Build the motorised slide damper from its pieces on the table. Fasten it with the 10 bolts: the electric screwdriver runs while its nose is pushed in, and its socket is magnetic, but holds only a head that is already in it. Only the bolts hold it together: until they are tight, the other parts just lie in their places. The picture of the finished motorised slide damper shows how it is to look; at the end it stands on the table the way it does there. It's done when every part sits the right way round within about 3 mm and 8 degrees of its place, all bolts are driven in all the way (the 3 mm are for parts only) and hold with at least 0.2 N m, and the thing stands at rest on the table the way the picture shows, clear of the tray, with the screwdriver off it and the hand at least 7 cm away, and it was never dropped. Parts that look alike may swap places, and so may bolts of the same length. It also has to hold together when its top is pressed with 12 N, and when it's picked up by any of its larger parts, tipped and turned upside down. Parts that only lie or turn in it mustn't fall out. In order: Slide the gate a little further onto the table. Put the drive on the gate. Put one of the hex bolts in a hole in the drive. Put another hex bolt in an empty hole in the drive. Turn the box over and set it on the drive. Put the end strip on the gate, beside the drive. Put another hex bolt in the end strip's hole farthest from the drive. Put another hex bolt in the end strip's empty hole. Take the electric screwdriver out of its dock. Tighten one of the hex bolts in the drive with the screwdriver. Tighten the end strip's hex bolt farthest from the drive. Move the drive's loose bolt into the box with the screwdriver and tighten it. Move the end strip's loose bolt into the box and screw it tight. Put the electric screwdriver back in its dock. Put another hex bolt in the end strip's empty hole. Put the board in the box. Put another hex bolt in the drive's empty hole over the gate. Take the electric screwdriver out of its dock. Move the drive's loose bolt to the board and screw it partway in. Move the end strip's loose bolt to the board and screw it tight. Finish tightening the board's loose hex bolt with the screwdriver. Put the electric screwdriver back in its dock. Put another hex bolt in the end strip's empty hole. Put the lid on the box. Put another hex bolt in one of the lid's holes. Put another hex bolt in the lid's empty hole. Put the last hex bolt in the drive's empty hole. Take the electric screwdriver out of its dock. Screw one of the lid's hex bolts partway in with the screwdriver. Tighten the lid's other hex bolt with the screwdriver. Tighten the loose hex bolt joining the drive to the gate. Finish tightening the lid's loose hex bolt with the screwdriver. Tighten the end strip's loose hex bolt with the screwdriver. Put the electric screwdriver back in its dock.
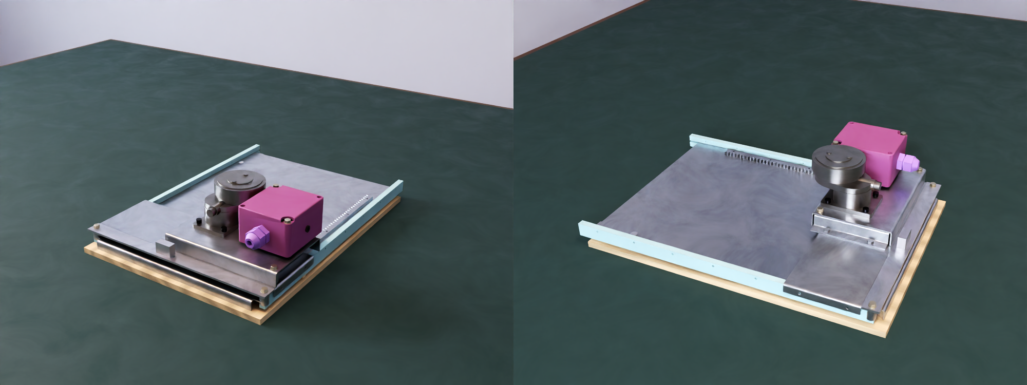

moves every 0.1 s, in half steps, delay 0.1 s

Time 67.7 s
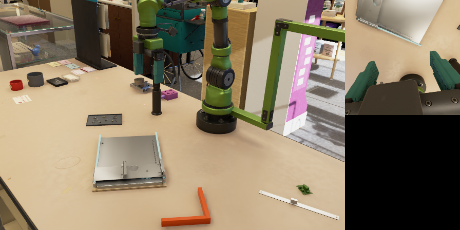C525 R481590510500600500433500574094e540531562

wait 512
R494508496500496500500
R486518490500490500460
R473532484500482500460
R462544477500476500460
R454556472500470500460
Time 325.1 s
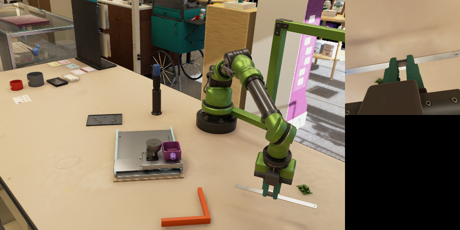C525 R568648439509597523407500537017e549572500

R399492501501484502500
R399494508501486502500
R399492514500486500500
R400492522500484500500
R404494527500484500500
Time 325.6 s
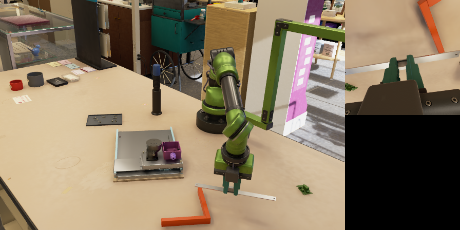C525 R540645440505597524403500523017e538571502

R405498531501484502500
R407500537503484501500
R406500541502484499500
R408502547500484500500
R413504556503486501500
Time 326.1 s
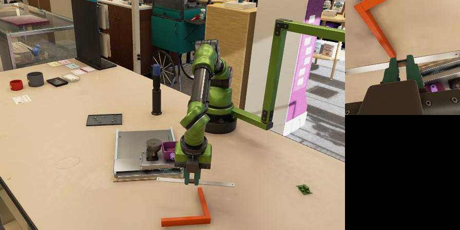C525 R514645449502597525400500507017e526566507

R417504559503486501500
R418506562502486499500
R422508563502486499500
R428510561503486501500
R443516549503488501500
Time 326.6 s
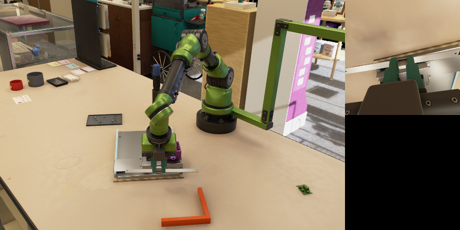C525 R490646465498596526400500493017e517560516

R466522529500492500500
R485524512
R495520504
R498512501
hold
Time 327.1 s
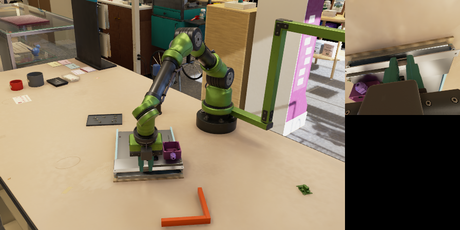C525 R481652472496596527401500487017e513560519

hold
hold
R500500500
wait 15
R501502497503500501500
hold
hold
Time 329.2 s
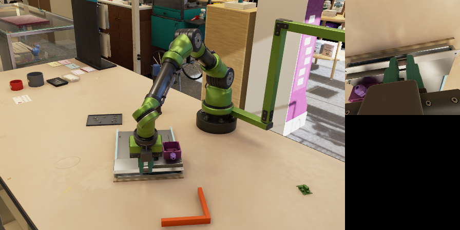C525 R481653472496596528401500487017e513561518

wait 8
R500502500
R500504500
R500508500
hold
hold
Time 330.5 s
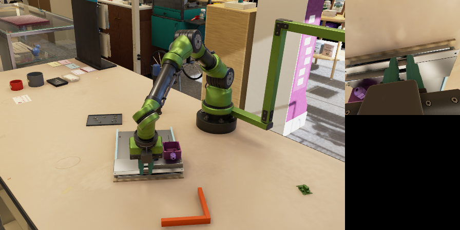C525 R481654472496596528401500487017e513561518

hold
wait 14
R498502501
R499500503
hold
R499500503
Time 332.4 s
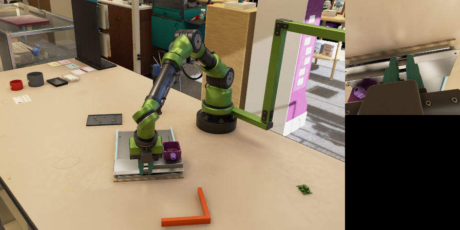C525 R481654472496596528401500487017e512561518

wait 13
R500500500500500500514
R500500500500500500507
hold
hold
hold
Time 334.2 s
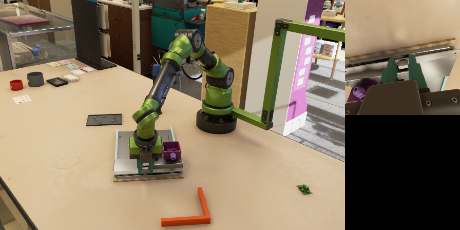C525 R481654472496596528401500487024e512561518

hold
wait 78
R499496498
R501486496
R500468494
R500444494
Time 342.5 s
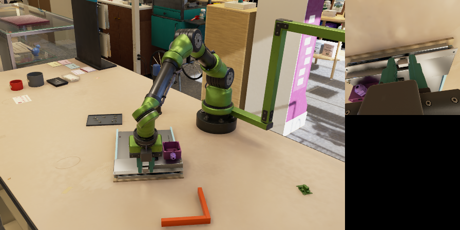C525 R481651471496596528401500487024e513561518

R496426499503496501526
R488418519504492505500
R477426542505486509500
R460450567508482512500
R449474584513480512500
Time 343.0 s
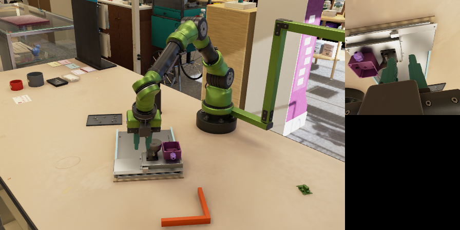C525 R477632477489595530402495479027e517552524

R447486591513478512500e504468547
R449492592513476512500
R448492592515476512500
R447492591515478512500
R448496592515480514500
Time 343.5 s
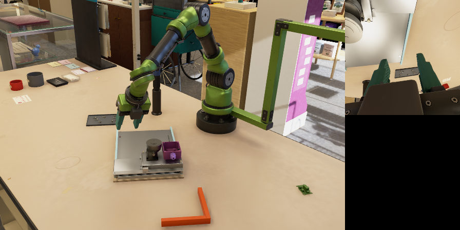C525 R462629502471588537410488457050e519543537

R450498594517480513500
R450498594518478510500
R448498594518480510500
R449498592519482512500
R449498592519480512500
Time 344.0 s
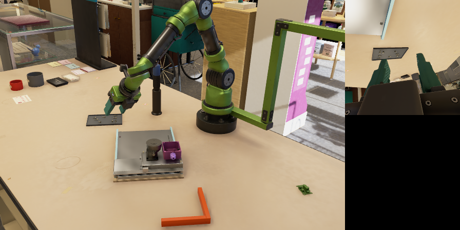C525 R447628528453577543422487438050e521539545

R446500593518480510500
R445502591520482510500
R449502592522484509500
R454508592522484509500
R454522588520484510500
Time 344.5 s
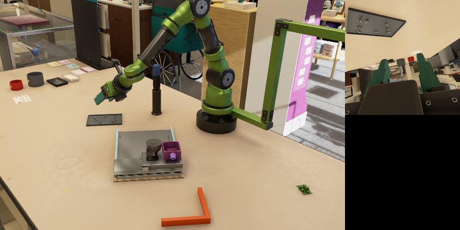C525 R432628553438563547436493424050e520538550

R459540576518488510500
R474564547513492508500e440538481
R488576521508494504500
R496564506505498502500
R500542500
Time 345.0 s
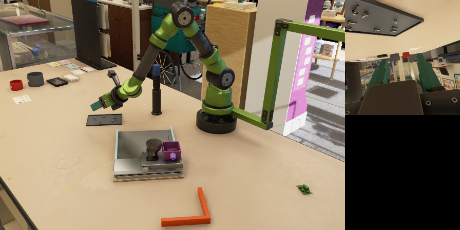C525 R425643568430553548443500418050e507546546

R499520498
R500506500
hold
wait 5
R500500500500498500500
hold
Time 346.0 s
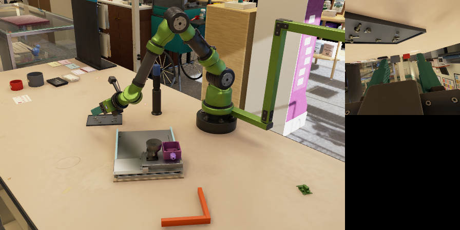C525 R424647567430552549443500418050e503549544

hold
hold
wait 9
R500506500500502500462
R500516500
R502524499
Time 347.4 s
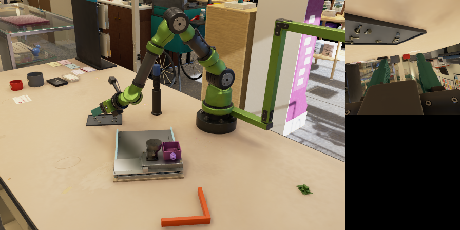C525 R424648568430552549443500418050e503550543

R504526499
R502526499500502500500
R500526500
R498522501
R498516501
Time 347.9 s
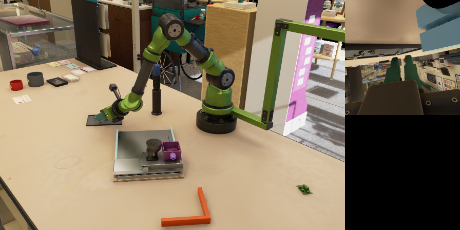C525 R425655567431552549442500418012e499555541

R500512500
R500510500
R500508500
hold
hold
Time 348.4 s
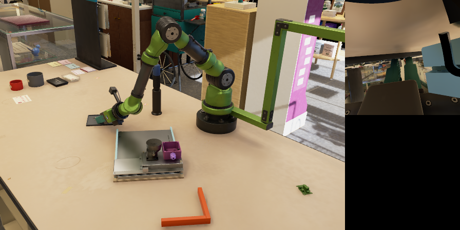C525 R425658567430552549442500418012e497557540

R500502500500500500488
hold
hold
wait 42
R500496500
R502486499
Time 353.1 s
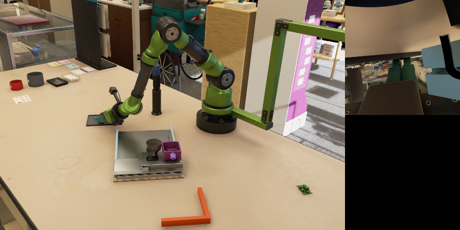C525 R425658567430552550442500419006e497557540

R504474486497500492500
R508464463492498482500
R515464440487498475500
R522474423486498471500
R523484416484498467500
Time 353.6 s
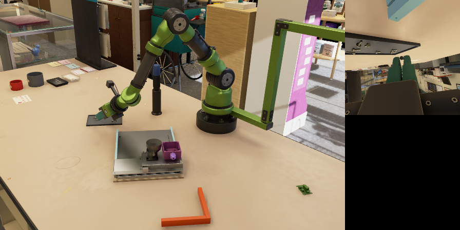C525 R427651560437563546443502418007e504549543

R525490415482496468500
R525494413482496468500
R525496413484496467500
R529498414484496465500
R529496412482496468500
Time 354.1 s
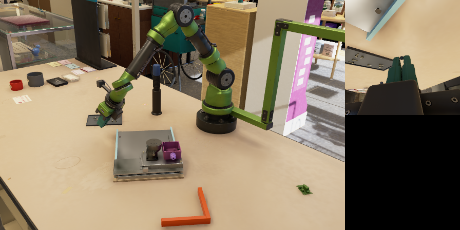C525 R434648536458585533447507416006e506546547

R527496412482496468500
R527498414482496468500
R525496413481496469500e466526501
R525496413481496471500
R527500412481496471500
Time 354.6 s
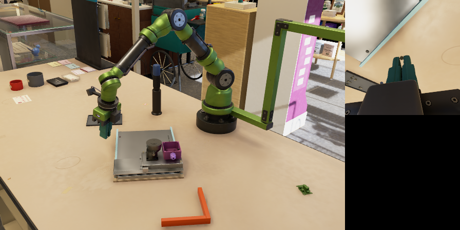C525 R442647512486598517453508412006e499551548

R528502410481494469500
R526504410481494469500
R527504412479496471500
R527504412479496471500
R525506413479496471500
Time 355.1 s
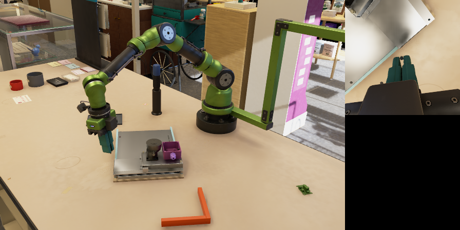C525 R450647487515599499459506409006e490563542

R519512428483498476500
R512520456488498485500
R507524478493498492500
R504518492
R499512498
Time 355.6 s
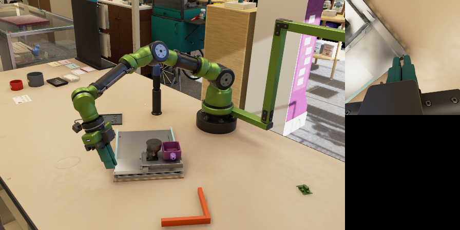C525 R455651471534593488462502407006e485577535

hold
hold
hold
hold
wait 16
R501504502
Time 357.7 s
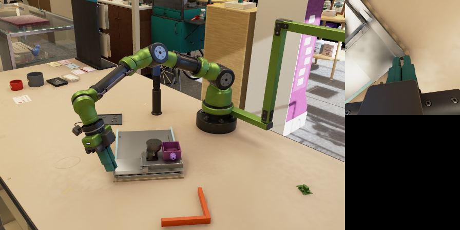C525 R455653471534593488462501407006e485578535

R501506502
hold
hold
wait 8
R500504500
R500506500
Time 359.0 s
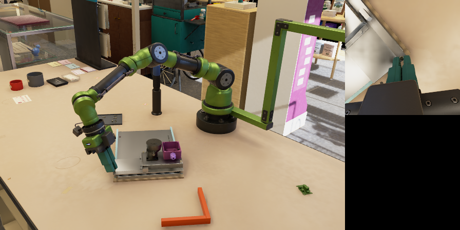C525 R455653471534593488462501407006e485578535

hold
R499502498
hold
R500502500
R501504502
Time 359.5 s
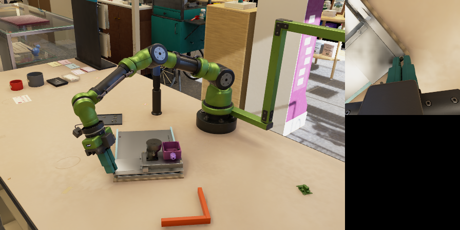C525 R455654471534593488462501407006e485578534

R501504502
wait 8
R500500500500500500515
R500500500500500500504
hold
hold
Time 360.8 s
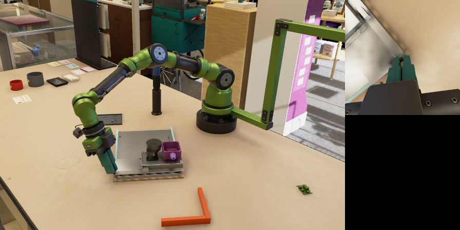C525 R455655471534593488462501407007e485578535

hold
hold
hold
hold
hold
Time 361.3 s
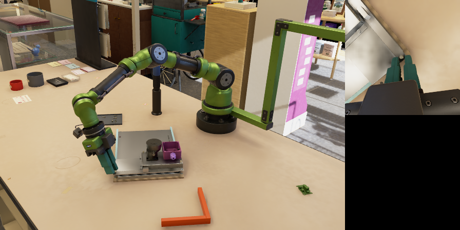C525 R455655471534593488462501407010e485578535

hold
hold
hold
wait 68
R500494500
R498482501
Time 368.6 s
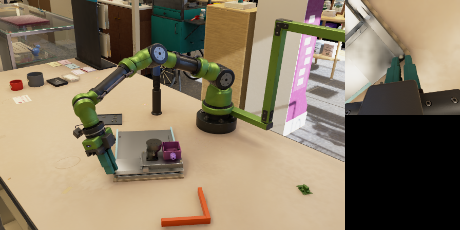C525 R455655471534593488462501407010e485578535

R497470503502508499500
R497464510504520499500
R498464524505536496540
R495468540506554494500
R492474551507566491500
